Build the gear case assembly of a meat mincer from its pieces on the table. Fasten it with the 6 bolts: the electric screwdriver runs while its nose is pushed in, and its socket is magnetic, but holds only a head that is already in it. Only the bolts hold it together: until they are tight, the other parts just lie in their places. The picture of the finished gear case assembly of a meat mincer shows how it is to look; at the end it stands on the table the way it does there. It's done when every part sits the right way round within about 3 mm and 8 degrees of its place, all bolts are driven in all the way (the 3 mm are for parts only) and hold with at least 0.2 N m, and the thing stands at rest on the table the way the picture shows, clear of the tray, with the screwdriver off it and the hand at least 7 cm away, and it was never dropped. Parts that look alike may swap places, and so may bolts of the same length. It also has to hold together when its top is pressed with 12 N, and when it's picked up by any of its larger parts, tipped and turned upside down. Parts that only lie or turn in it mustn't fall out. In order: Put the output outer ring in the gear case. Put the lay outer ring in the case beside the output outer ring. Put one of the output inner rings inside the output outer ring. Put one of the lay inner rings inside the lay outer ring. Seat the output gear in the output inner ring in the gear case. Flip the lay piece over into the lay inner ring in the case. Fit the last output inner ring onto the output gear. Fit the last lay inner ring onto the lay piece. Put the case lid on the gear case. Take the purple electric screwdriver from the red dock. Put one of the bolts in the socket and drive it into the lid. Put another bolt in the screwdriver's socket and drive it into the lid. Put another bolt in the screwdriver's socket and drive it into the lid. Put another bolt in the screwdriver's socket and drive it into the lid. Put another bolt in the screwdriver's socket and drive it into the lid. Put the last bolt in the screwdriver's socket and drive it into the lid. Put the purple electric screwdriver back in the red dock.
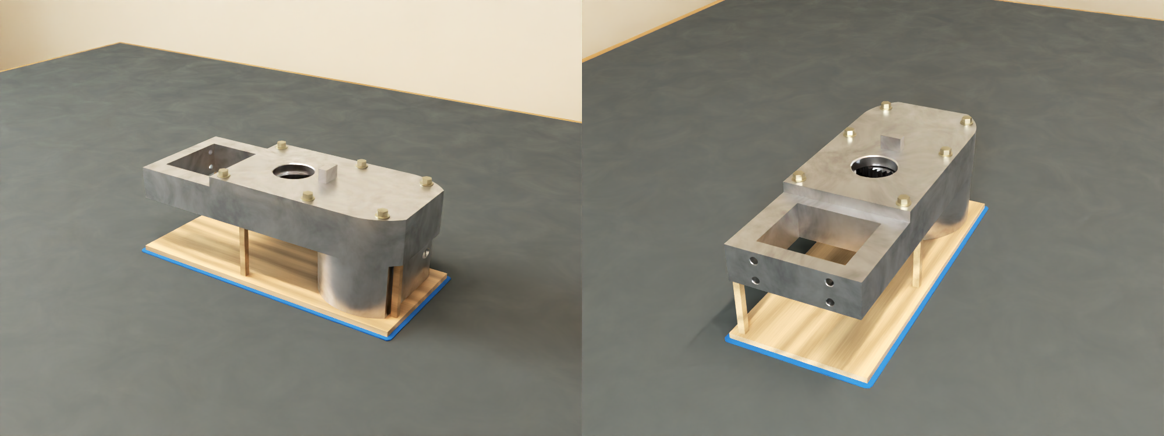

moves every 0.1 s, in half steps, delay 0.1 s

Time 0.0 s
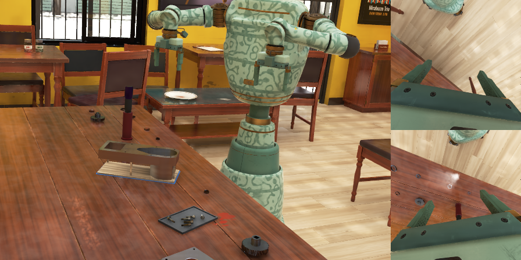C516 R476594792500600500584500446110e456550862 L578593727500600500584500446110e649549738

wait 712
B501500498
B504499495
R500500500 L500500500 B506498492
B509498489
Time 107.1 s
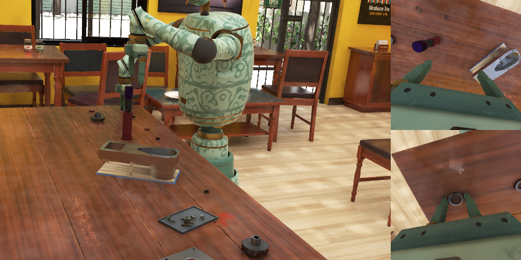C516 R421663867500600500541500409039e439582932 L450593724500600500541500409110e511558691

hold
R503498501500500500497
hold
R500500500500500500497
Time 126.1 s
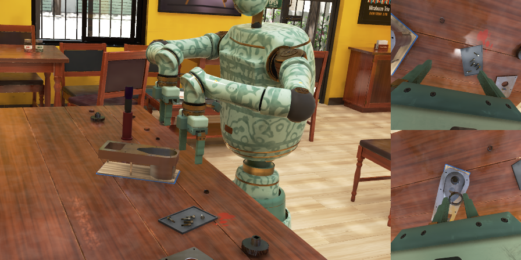C516 R482619656500600500541500409033e470570727 L505624600500600500540500408110e575575585

R503576501
R503554501
R501532502
R500514500
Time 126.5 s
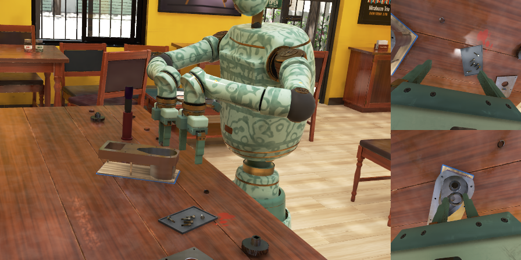C516 R482635656500600500541500409033e472581727 L505624600500600500540500408110e575575585

R500504500
hold
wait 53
R501500502
R505504504499500503500
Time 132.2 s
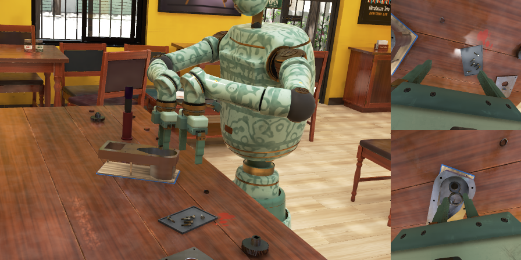C516 R482637656500600500541500409033e472582728 L505624600500600500540500408110e575575585

R510508506497500504500
R514516508495500507500
R516524509494500510500
R510530506495500512500
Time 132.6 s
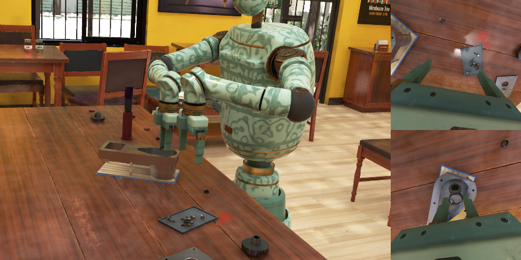C516 R484639657497600498541499409033e472583729 L505624600500600500540500408110e575575585

R503530501495500512500
R500526500496500509500
R500520500498500508500
R498514501
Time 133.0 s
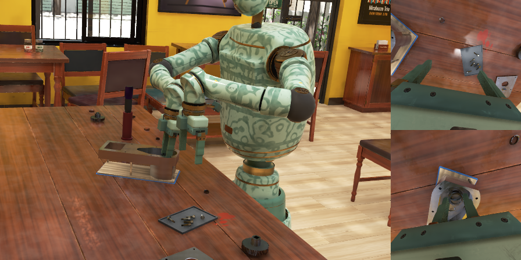C516 R485645657489599495541499409033e472587730 L505624600500600500540500408110e575575585

R500508500
R500506500
hold
R503502501
